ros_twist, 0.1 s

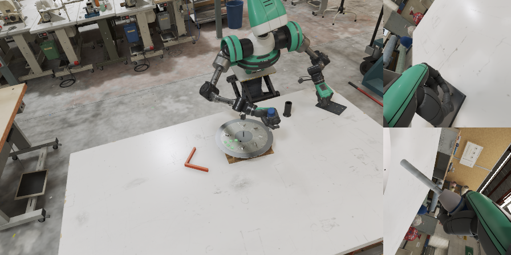R 729 -225 179, 93 12 -34, -9 99 9, 0, tips 36 64 103, 20 36 70, 5 35 70, -9 31 66, -21 29 64. L 488 219 12, 5 16 -99, -100 4 -5, 0, tips 18 -39 105, 19 -52 107, 7 -45 63, -10 -43 56, -22 -42 51. Base. Camera 1562 -770 1064, -75 12 -66, 26 96 -13

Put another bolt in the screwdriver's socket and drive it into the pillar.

right_twist: {linear: {x: 0.021, y: 0.232, z: -0.074}, angular: {x: 0.41, y: 0.50, z: 0.24}}
right_gripper: {position: 0.000}
right_thumb: {thumb_x: 0.000, thumb_y: 0.000, thumb_z: 0.000}
right_index: {index_x: 0.000, index_y: 0.000, index_z: 0.000}
right_middle: {middle_x: 0.000, middle_y: 0.000, middle_z: 0.000}
right_ring: {ring_x: 0.000, ring_y: 0.000, ring_z: 0.000}
right_little: {little_x: 0.000, little_y: 0.000, little_z: 0.000}
left_twist: {linear: {x: 0.045, y: -0.072, z: -0.003}, angular: {x: 0.23, y: -0.08, z: -1.22}}
left_gripper: {position: 0.000}
left_thumb: {thumb_x: 0.000, thumb_y: 0.000, thumb_z: 0.000}
left_index: {index_x: 0.000, index_y: 0.000, index_z: 0.000}
left_middle: {middle_x: 0.000, middle_y: 0.000, middle_z: 0.000}
left_ring: {ring_x: 0.000, ring_y: 0.000, ring_z: 0.000}
left_little: {little_x: 0.000, little_y: 0.000, little_z: 0.000}
cmd_vel: {linear: {x: 0.000, y: 0.000}, angular: {z: 0.00}}
